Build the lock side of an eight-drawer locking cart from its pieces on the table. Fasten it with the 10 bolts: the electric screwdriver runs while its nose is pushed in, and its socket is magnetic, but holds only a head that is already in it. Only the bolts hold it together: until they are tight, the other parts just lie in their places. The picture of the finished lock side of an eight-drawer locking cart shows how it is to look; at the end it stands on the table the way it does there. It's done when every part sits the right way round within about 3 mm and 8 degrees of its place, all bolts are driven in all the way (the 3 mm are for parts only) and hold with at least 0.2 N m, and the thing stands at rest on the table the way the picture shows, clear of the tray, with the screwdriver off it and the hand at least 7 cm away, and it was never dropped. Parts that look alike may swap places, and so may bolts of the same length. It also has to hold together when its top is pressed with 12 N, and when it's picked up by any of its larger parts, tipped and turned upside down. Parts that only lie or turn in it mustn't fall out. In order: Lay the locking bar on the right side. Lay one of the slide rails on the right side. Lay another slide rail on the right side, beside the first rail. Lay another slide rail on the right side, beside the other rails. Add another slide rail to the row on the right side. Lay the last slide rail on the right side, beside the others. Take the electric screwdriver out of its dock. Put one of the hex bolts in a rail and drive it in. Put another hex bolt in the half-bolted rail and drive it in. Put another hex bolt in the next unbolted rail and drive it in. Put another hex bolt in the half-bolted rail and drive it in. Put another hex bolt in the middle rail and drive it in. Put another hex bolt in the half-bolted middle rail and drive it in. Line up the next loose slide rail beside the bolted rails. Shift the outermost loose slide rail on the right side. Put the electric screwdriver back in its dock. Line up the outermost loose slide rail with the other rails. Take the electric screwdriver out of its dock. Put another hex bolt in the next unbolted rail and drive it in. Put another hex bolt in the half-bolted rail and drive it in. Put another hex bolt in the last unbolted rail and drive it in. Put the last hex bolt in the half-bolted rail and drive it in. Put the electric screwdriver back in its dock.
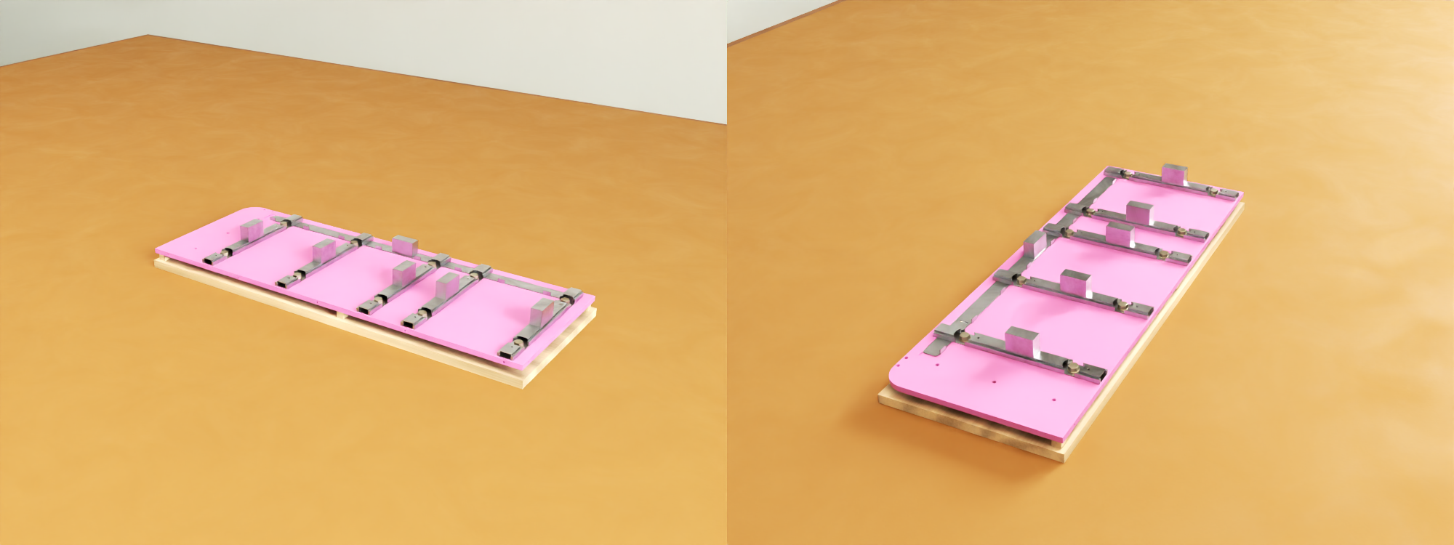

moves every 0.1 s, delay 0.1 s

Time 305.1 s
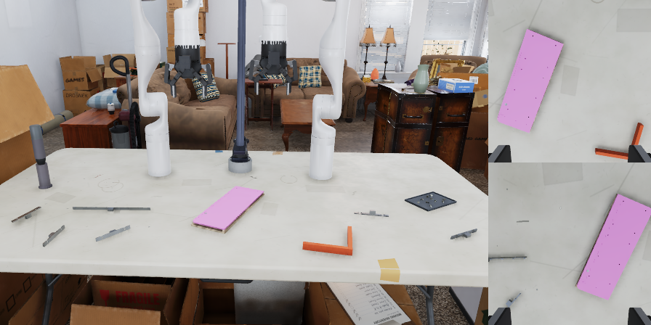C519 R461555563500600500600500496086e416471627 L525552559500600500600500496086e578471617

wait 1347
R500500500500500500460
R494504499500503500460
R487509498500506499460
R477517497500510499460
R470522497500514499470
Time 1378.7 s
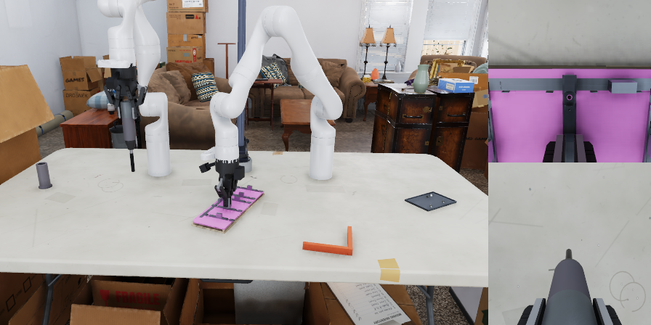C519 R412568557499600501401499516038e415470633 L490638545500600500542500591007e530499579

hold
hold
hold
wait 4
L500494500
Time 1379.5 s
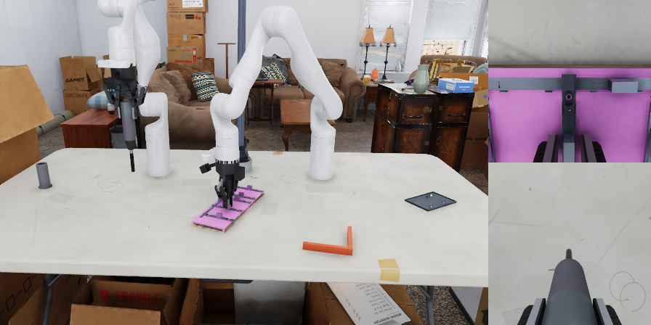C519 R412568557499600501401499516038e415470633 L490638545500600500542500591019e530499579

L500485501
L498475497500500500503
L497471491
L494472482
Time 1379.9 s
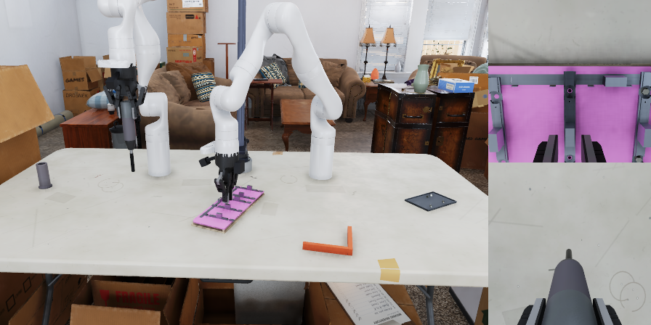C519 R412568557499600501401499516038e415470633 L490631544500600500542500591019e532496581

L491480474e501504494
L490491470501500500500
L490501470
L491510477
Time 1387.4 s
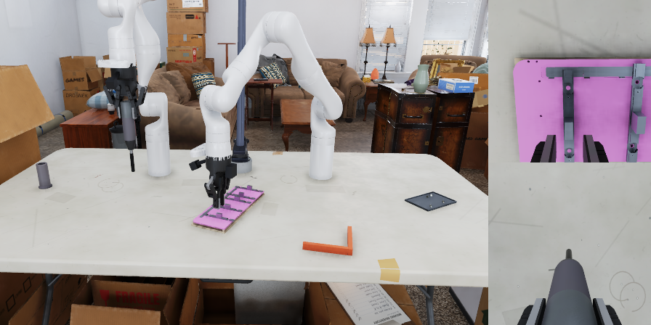C519 R412568557499600501401499516038e415470633 L484630529500600500542500591022e530503573

L501517501
L501520501
L499515499
L500509500
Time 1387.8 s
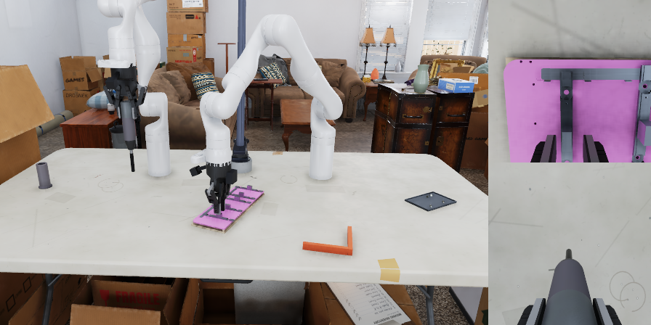C519 R412568557499600501401499516038e415470633 L484635529500600500541500591022e528505571

hold
L500500500
hold
L500500500500500500478
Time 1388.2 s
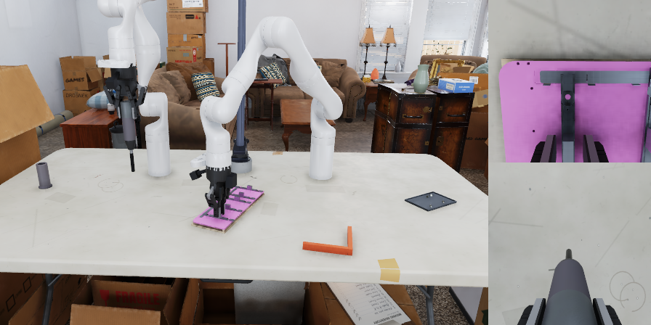C519 R412568557499600501401499516038e415470633 L484638529500600500541500591022e528507571

hold
hold
hold
hold
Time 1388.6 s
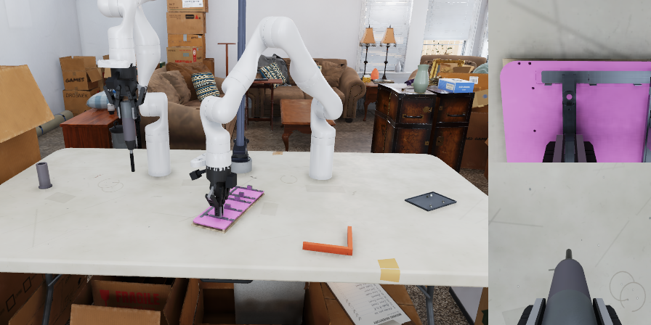C519 R412568557499600501401499516038e415470633 L484638529500600500541500591007e528507571

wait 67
L499499500
L498498501
L496499501
L496500501
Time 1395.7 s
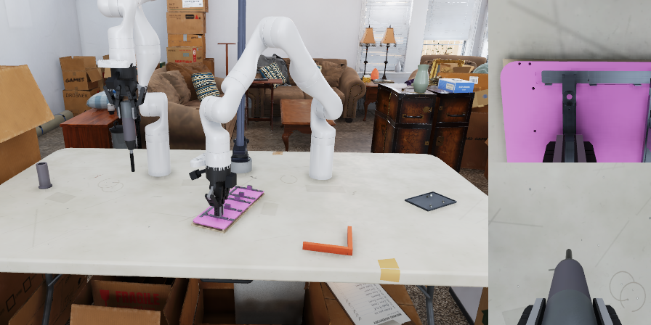C519 R412568557499600501401499516038e415470633 L484638529500600500542500591007e527507571

L497501500
L497502500500500501500
hold
hold
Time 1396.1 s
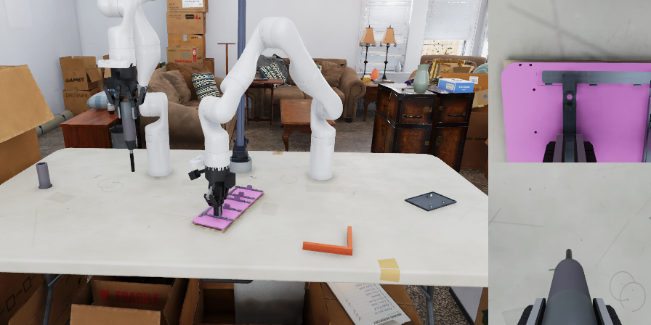C519 R412568557499600501401499516038e415470633 L484638529500600500542500591007e527507571

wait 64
L498500501
L498498501
L497498502
L496499502
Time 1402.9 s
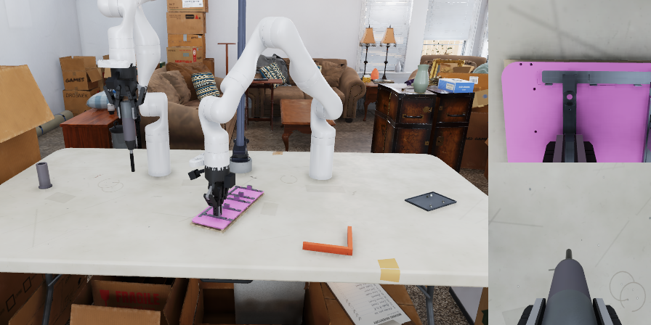C519 R412568557499600501401499516038e415470633 L483638530500600500542500591007e527507571

L498501500
L499502499
hold
hold
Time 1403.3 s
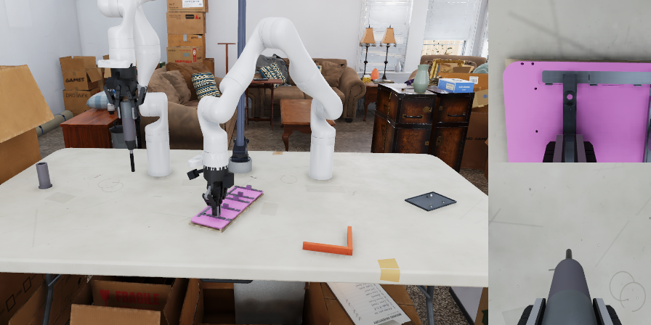C519 R412568557499600501401499516038e415470633 L482638530499600500542500591007e527507571

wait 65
L500501501
L499499501
L498498501500500500500
L497498502
L496499502500501500500
L497501501
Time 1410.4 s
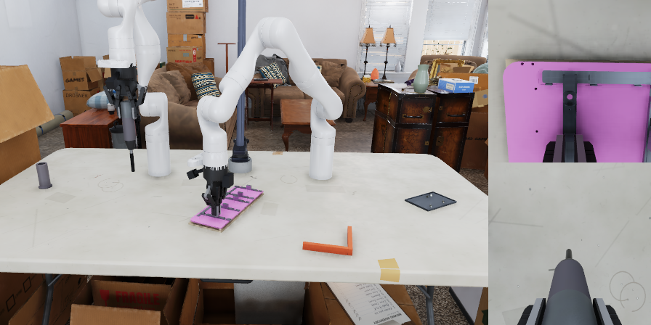C519 R412568557499600501401499516038e415470633 L482638530500600500543500590007e526507571

L498502500
hold
hold
hold
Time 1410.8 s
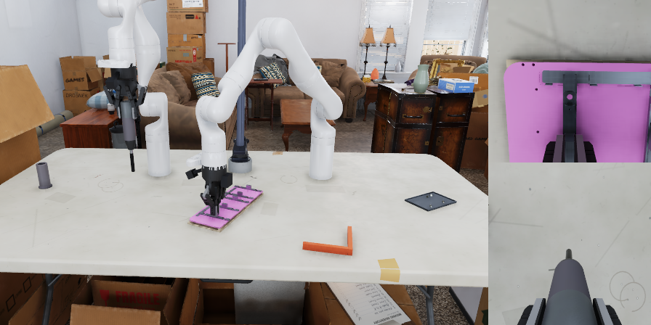C519 R412568557499600501401499516038e415470633 L481638530500600500544500590007e526507571

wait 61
L500501501
L499499502
L498499502
L497499503
L498500502e497500503
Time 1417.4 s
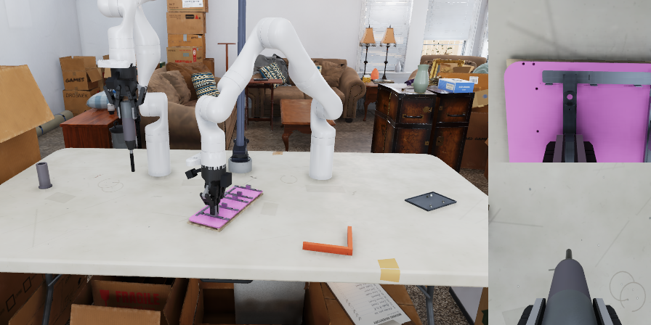C519 R412568557499600501401499516038e415470633 L480638531500600500544500590007e526507572

L500501501
L500502501
hold
hold
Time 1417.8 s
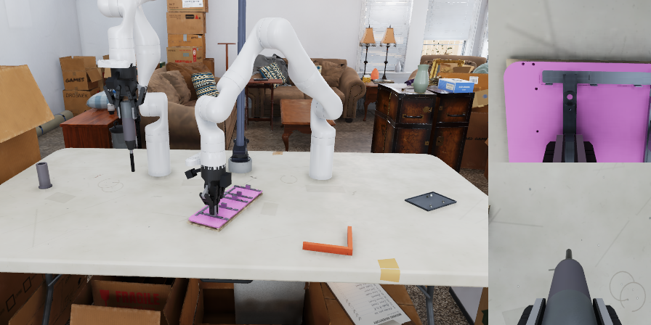C519 R412568557499600501401499516038e415470633 L480638531500600500544500590007e525507572

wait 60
L499500501
L499498501
L498498502500500500500
L497499502500501500500
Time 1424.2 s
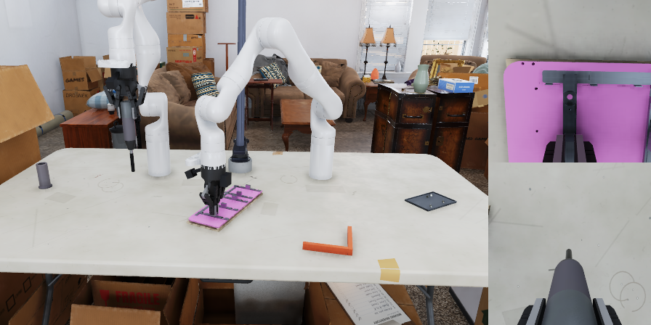C519 R412568557499600501401499516038e415470633 L480638531500600500544500590007e525507572

L498500502
L499502501
hold
hold
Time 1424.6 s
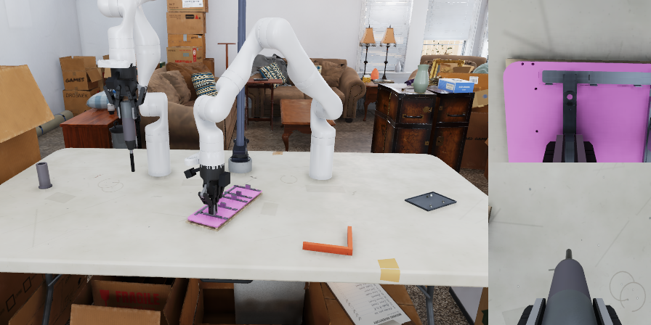C519 R412568557499600501401499516038e415470633 L479638532500600500545500589007e525507572

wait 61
L499500501500500500500
L499498501
L498498502
L496499502500501500500
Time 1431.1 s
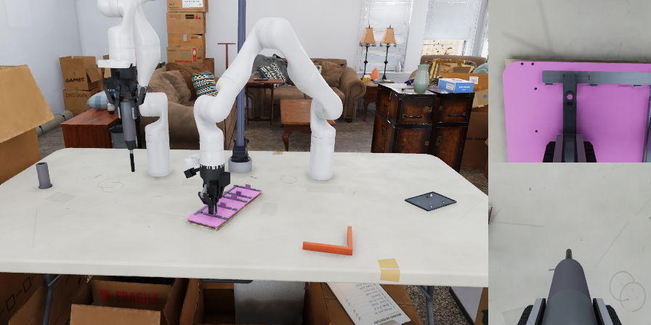C519 R412568557499600501401499516038e415470633 L479638532500600500545500589007e525507573

L497500501
L499501499
hold
hold
